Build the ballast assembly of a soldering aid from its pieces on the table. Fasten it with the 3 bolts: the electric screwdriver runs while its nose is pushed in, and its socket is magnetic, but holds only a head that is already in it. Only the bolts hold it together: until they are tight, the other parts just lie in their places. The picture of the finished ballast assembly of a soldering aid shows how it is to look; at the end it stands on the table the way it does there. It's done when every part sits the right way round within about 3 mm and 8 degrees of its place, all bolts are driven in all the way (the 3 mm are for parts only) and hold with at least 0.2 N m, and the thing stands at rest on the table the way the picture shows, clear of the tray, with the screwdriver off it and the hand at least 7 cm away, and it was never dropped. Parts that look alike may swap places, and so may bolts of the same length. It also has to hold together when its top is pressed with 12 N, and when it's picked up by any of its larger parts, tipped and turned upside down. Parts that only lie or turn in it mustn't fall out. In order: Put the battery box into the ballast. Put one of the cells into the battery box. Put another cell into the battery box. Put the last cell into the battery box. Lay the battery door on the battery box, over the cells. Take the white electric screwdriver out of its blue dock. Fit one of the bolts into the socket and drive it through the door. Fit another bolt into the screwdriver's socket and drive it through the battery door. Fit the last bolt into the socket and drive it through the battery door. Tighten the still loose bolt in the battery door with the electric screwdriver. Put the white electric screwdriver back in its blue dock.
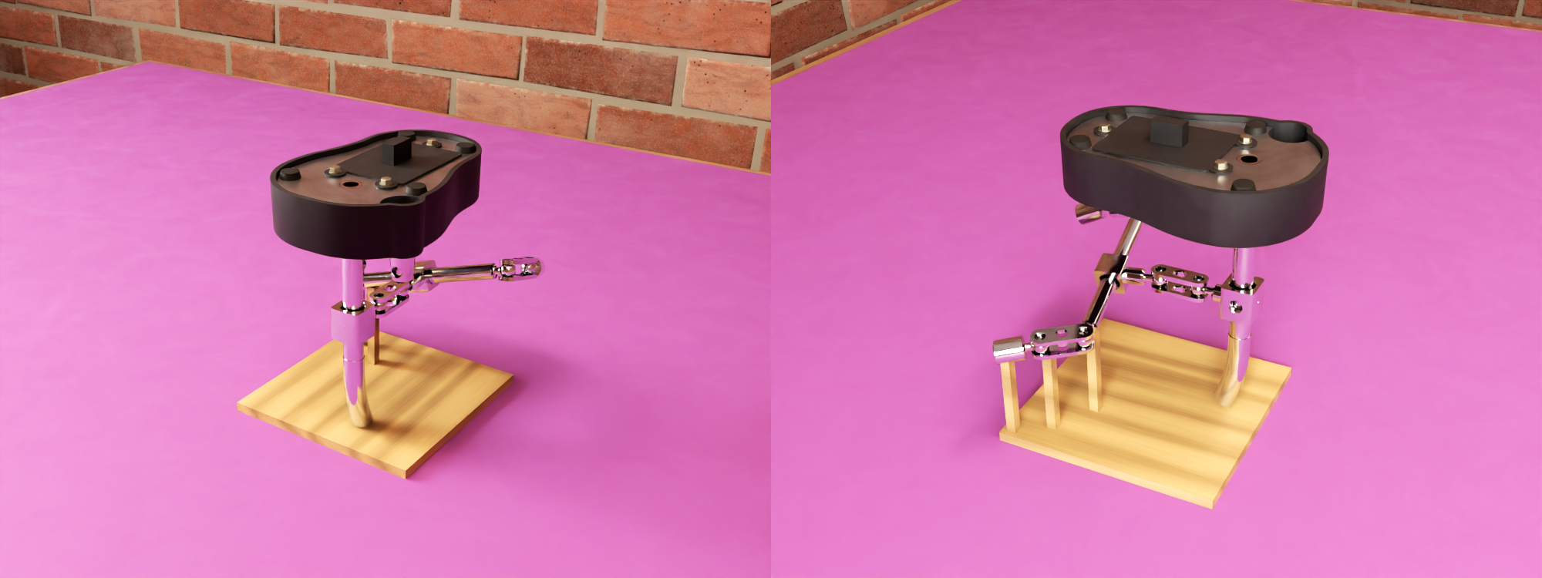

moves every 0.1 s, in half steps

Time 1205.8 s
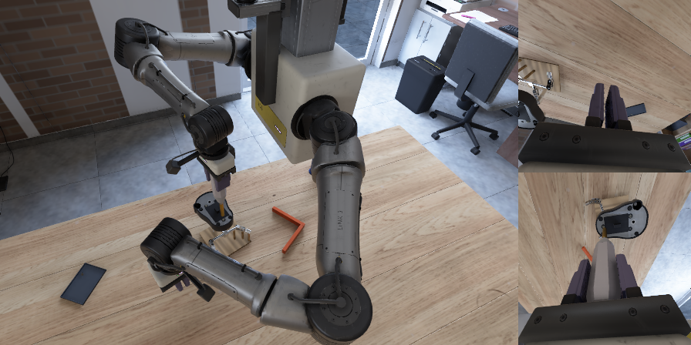C547 R475653380501600501438500578034e422590442 L455680326498600501423499437007e529632294

R474454527 L421552541502502505500
R456466556 L422550540502500505500
R441478580e456486590 L420550539502500505500
R430484587 L419550540
R428484586 L417554544502502505500e422528540
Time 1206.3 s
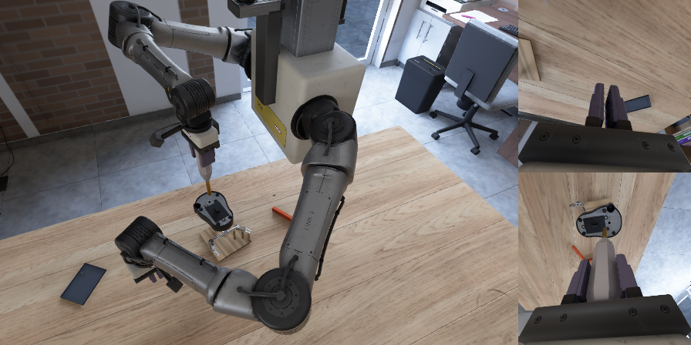C547 R463644395501600501438500578034e414586460 L433695338495600503422498437007e509641302

R429486585 L414558546
R431486585 L411558547502500505500
R432486584 L414558546502500505500
R433486582e486504615 L419556545502500505500
R433490582 L423554542
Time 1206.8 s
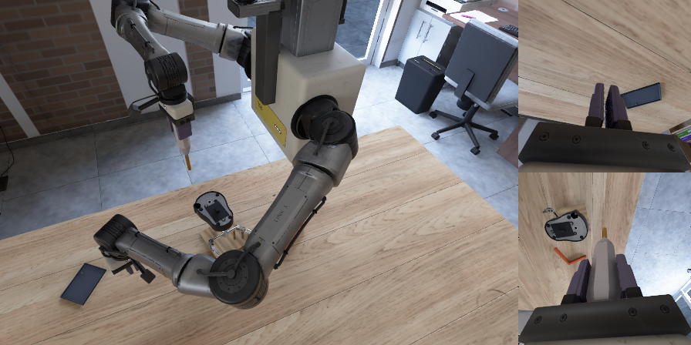C547 R446640417501600501438500578034e407588489 L411709350491600505422496438007e489650316

R431490585499500502500 L420552543502500505503
R428488586 L420550543502502505500
R429484585 L417550544502502505500
R430482583e519514608 L415548543502500505500
R432484584 L420544539502500505500
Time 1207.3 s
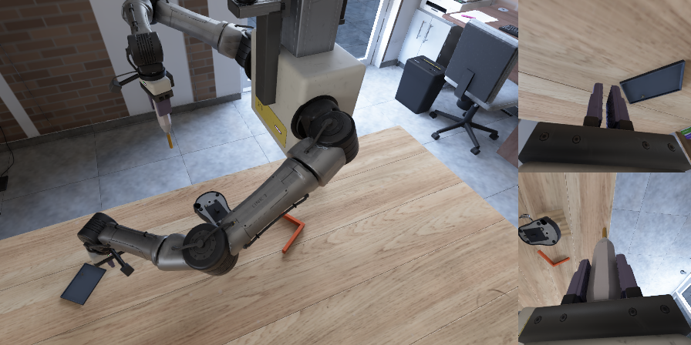C547 R428638439501600500438500578034e409592518 L391723361488599507421495439010e473656337

R431488585 L436536534500500504500
R438494578 L458524523
R446494566 L479510509
R461494547 L494502499499500502500
R480494521
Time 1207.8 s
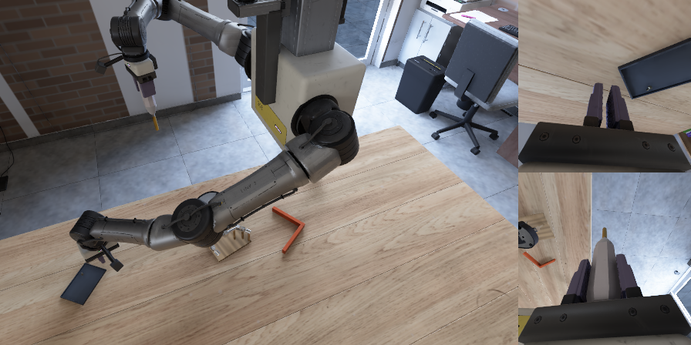C547 R414636457500600500438500578034e416598538 L381728367486599507421493439010e465657352

R494496503
hold
hold
hold
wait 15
B507499500
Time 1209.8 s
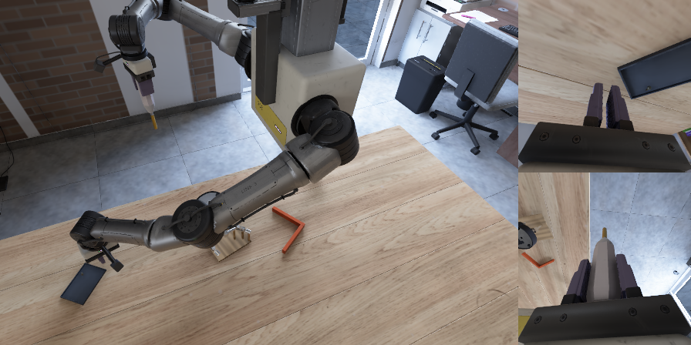C547 R413636458500600500438500578034e416598539 L381728367486599507421493439010e465657352

B521499500
B537499500
B545499500
B543499500
B530500499
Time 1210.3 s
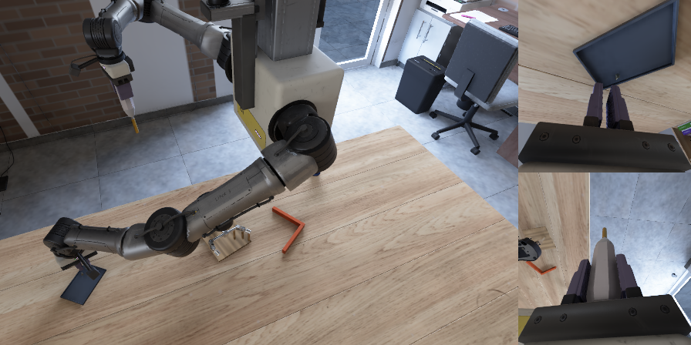C547 R399635452500600500438500578034e400598532 L367727361486599507421493439010e450657345

hold
hold
hold
hold
hold
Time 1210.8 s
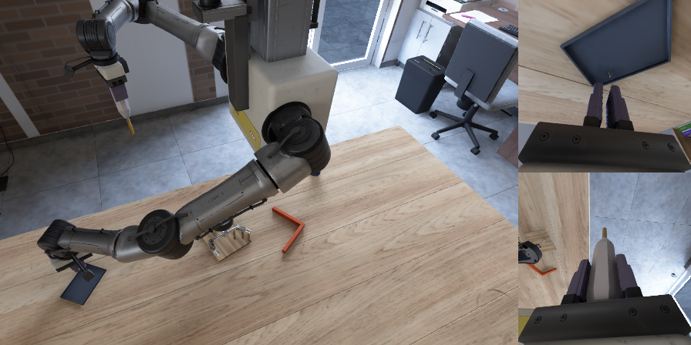C547 R395636450500600501438500578034e398598531 L363728360486599507421493439010e447658344

hold
hold
hold
hold
hold
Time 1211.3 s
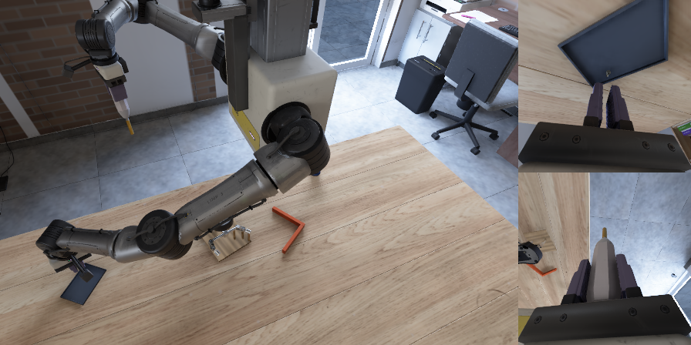C547 R395636450500600500438500578034e398598531 L363728359486599507421493439010e447657344

hold
hold
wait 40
L500504500
L499508497
L501510498
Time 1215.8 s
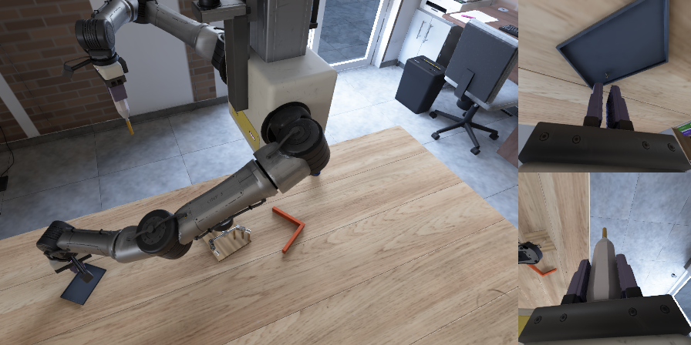C547 R395636450500600500438500578034e398598531 L363729359486599507421493439010e447658345

L501510498500502500500
L501510498
L501512498
L499512497
L499512497
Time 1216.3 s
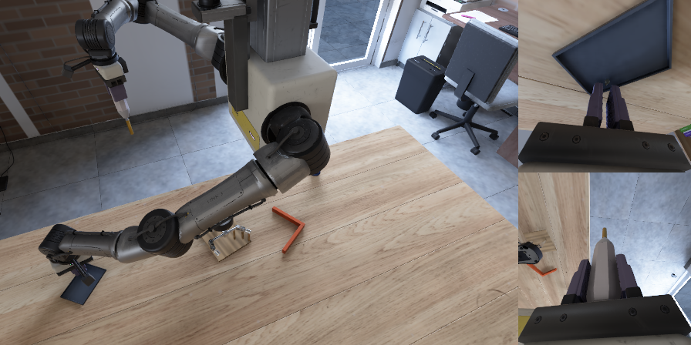C547 R395636450500600500438500578034e398598531 L363732358486599507421493440010e447659346

L499510497
L499510497
L499508497
L500506500
L500504500
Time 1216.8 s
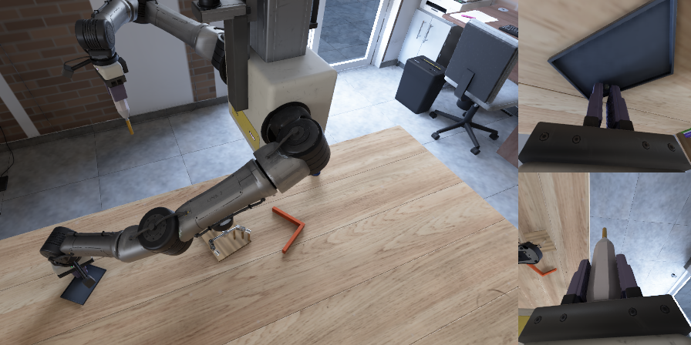C547 R395636450500600500438500578034e398598531 L363734358486599507421493440010e446660348

L501504503
hold
hold
hold
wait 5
L500502500502500501497
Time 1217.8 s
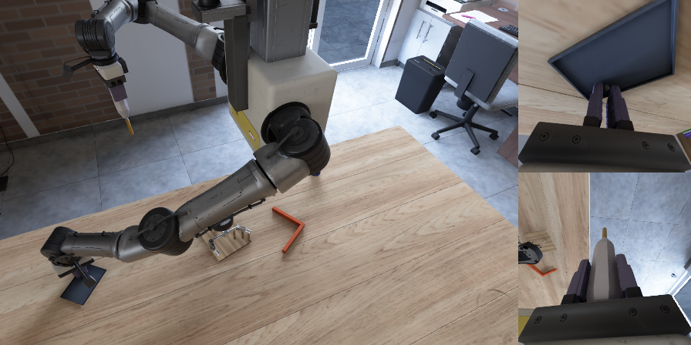C547 R395636450500600500438500578034e398598531 L363734358486599507421493440010e446660348

L500502500502500501497
L500502500500500500497
hold
L501502503500500500497
hold
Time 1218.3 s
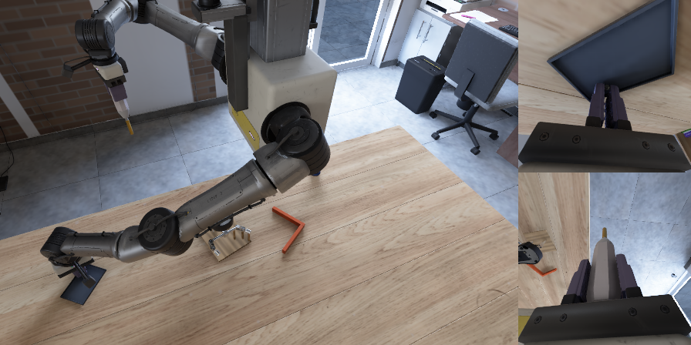C547 R395636450500600500438500578034e398598531 L363734358486599507421493440006e446660348

L500502500
hold
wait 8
L501498498
L505494496
L509494491
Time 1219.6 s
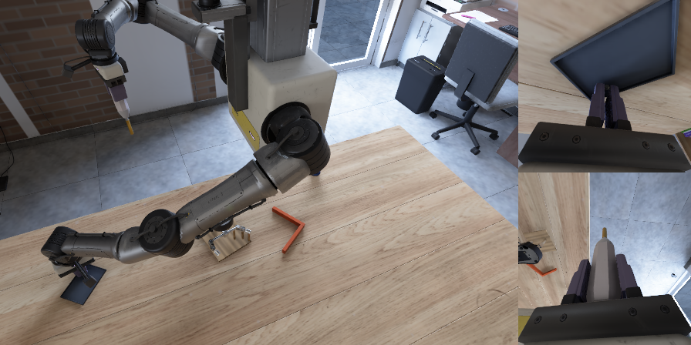C547 R395636450500600500438500578034e398598531 L364734358486599507421493440006e447660347

L513496489
L515500490
L515504490
L508506493
L502506496
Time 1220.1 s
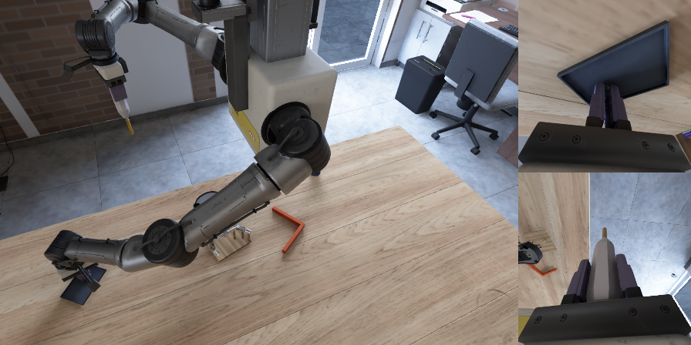C547 R395636450500600500438500578034e398598531 L367734355486599507421493440006e450661341

hold
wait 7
L500502500500500500504
hold
hold
L500496500
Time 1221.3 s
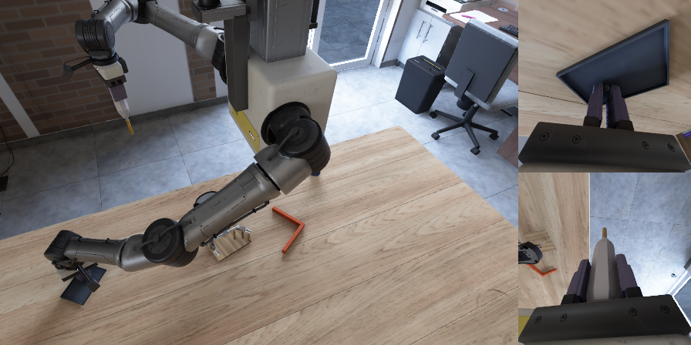C547 R395636450500600500438500578034e398598531 L367734355486599507421493440010e450661341

L502488501
L500474500
L498462499
L496454498
L498452499500500500503
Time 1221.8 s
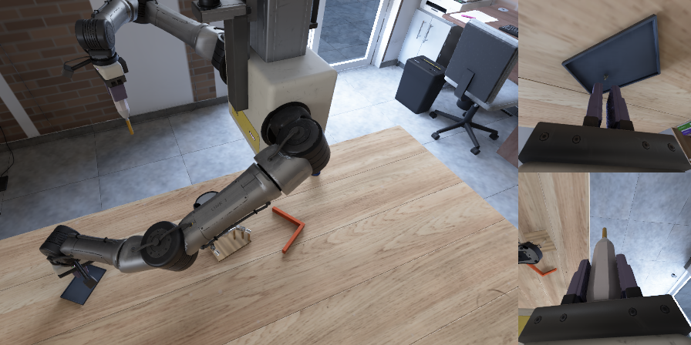C547 R395636450500600500438500578034e398598531 L367728355486599507421493440010e451659337

L501466503
L500484500
L500498500501500498500
L499500502501500498495
L499500502
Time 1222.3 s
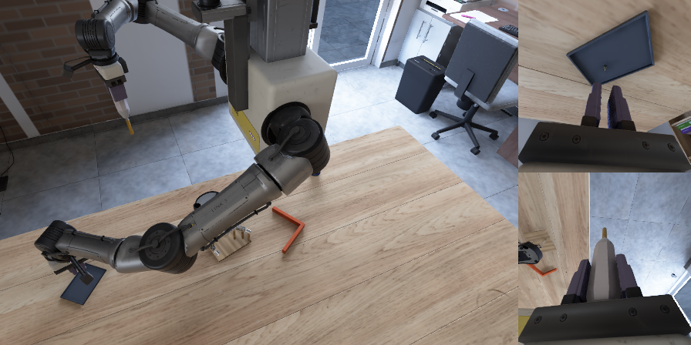C547 R395636450500600500438500578034e398598531 L367723355486599507421493440013e451657335

hold
hold
hold
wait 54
L500502500
L496510503505502498500
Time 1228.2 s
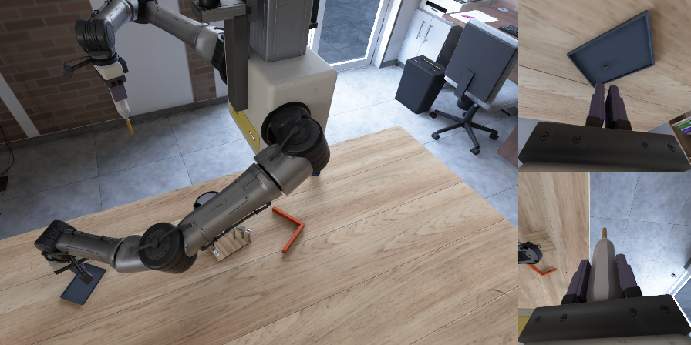C547 R395636450500600500438500578034e398598531 L367723355486599507421493440006e451657335

L494520506510504499500
L494526511513506498500
L497524510511504497500
L497514505505502498500
hold
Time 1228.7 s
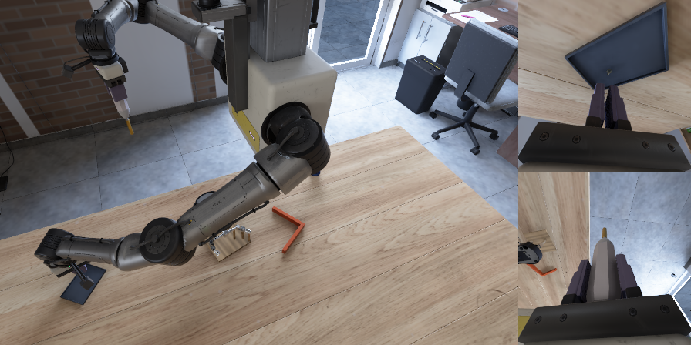C547 R395636450500600501438500578034e398598531 L366728357489598516419500442006e449659341

hold
hold
L500500500
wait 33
L500504500
L500510500
L499514502
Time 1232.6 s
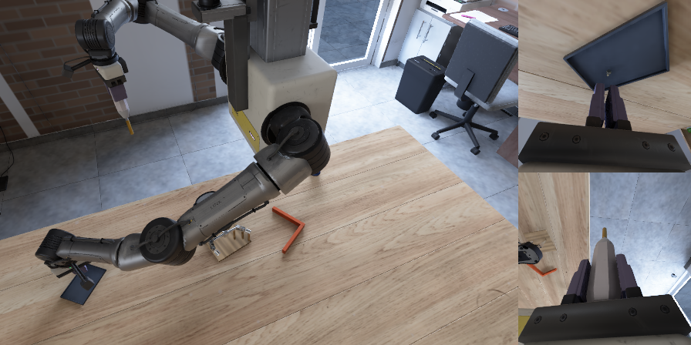C547 R395636450500600500438500578034e398598531 L366729357489598515419500442006e449660341

L497512501500502500500
L497512501
L498512499
L498512499
L498510499
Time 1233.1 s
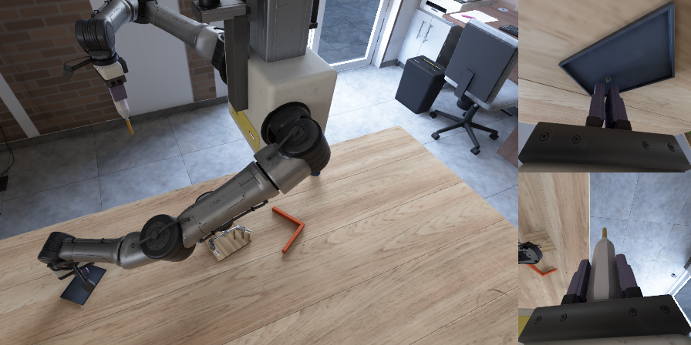C547 R395636450500600500438500578034e398598531 L366732357489598516418500443006e448661344

L498510499
L498508499
L500506500
L500504500
L500506500
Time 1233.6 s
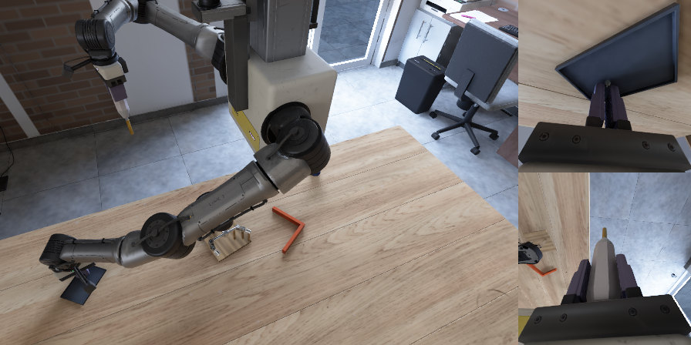C547 R395636450500600500438500578034e398598531 L366734357489598516418500443006e448661346

L500506500
L500500500
hold
hold
hold
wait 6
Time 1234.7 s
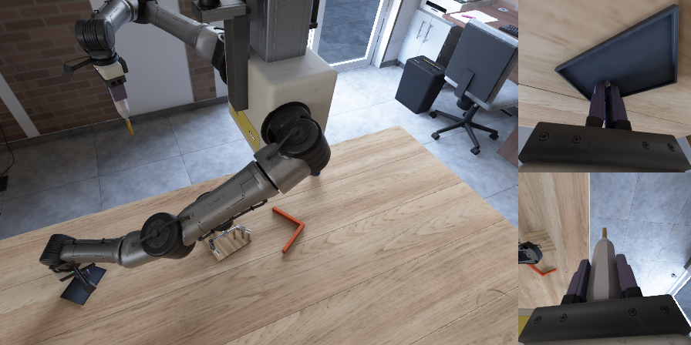C547 R395636450500600500438500578034e398598531 L366734357489598515418500443006e448661346

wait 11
L499500502500500500497
hold
hold
hold
L500500500500500500504
L500500500500500500504
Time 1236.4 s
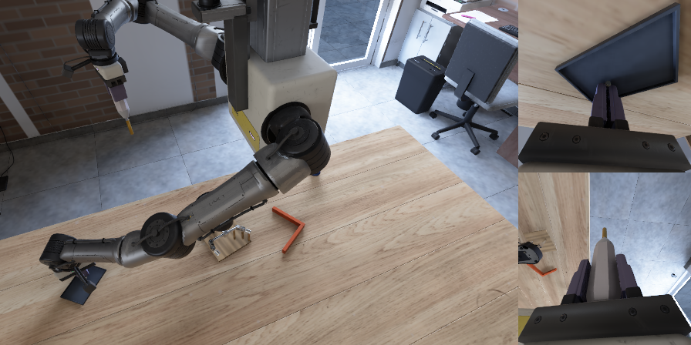C547 R395636450500600500438500578034e398598531 L366734357489598515418500443002e448661346

hold
hold
hold
hold
hold
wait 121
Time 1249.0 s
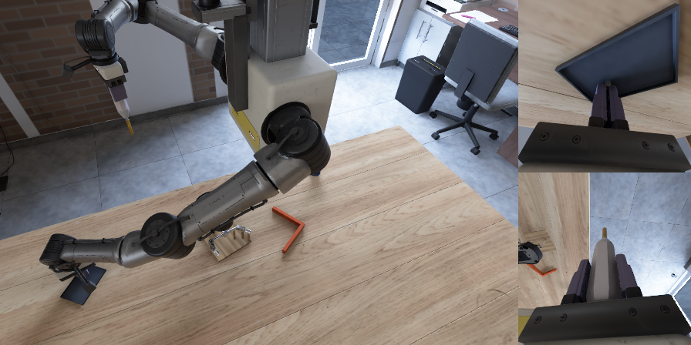C547 R395636450500600500438500578034e398598531 L366734357489598515418500443002e448661346

R505500487 L500490500
R517508464 L500472500
R531512435 L510458499496488495500
R540514413 L531454494486470488500
R544512401 L550460495479456480500
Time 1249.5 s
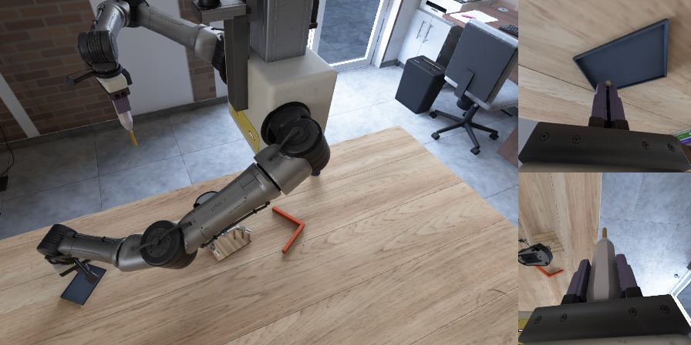C547 R401639436500600501438500578034e393597520 L370726357492599508427500432002e450659339

R547514400e471480389 L562466499476446473500
R545514404 L567470502479442468500
R543514407 L568468505481442467500
R541514406 L569470503485442465500
R545514404e498492390 L571470504487442461500
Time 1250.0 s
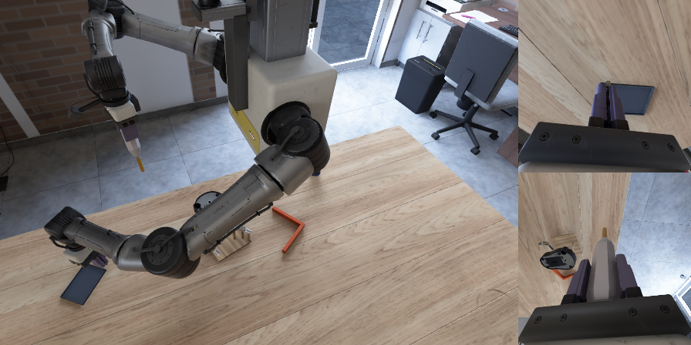C547 R412643411500600501438500578034e387594492 L387718357520598494469500405002e453657332

R543514403 L571472507491442461500e505498491
R541512406500500500500 L570474513496442461500
R541512406 L569472515499442461500e510492478
R543512407 L571472516504442459500e511480467
R544510406 L568466516508442461500e517470457
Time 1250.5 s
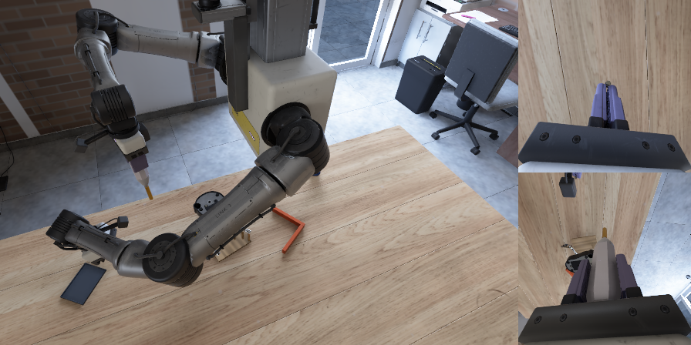C547 R423646387501600501438499578034e389594464 L405711360551585509519500402002e455655327

R542510402 L564464516512440461500e525472454
R539514407 L561468517516440463500
R534510421 L560468519521440466500e553510449
R525506445 L560468519524440468500
R512500474 L561466517526440469500
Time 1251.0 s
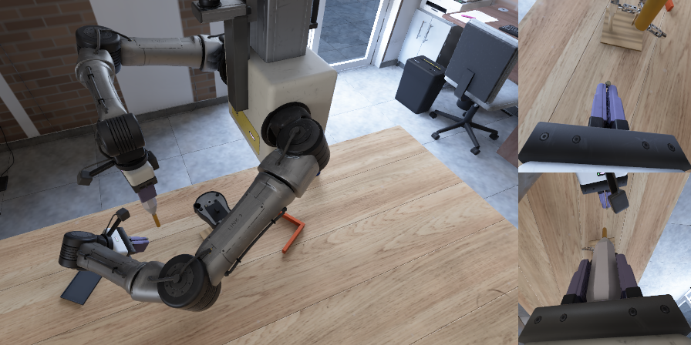C547 R432649368501600501438500578034e397596442 L420703364559566546561500421002e466654315

L558468515529442472500
L553472515528448477500
L537478511522460485500
L518488505e542516486
R497498501 L501494503505494498500
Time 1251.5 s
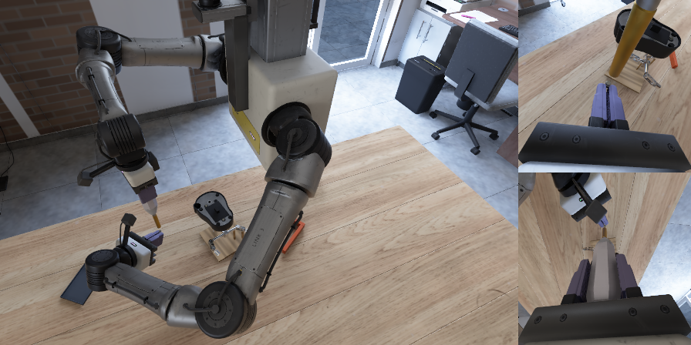C547 R432649368501600501438500578034e397596442 L431697367546546576586499449002e484660304

L496500503
hold
hold
hold
hold
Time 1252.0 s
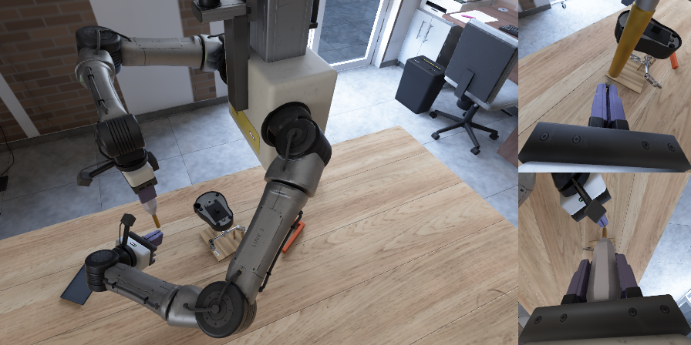C547 R432649368501600501438500578034e397596442 L431697368546545577586500449002e485660305

hold
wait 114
L500498500
L500490500
L500482500
L501478498
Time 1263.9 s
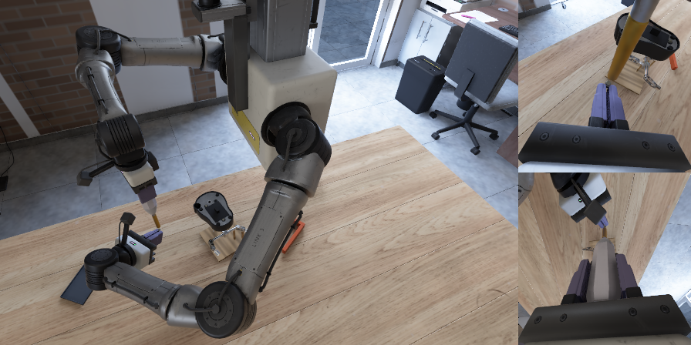C547 R432649368501600501438500578034e397596442 L431696368546545577586500449002e485660304

L501482498
L501488498
hold
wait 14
L498498499
hold
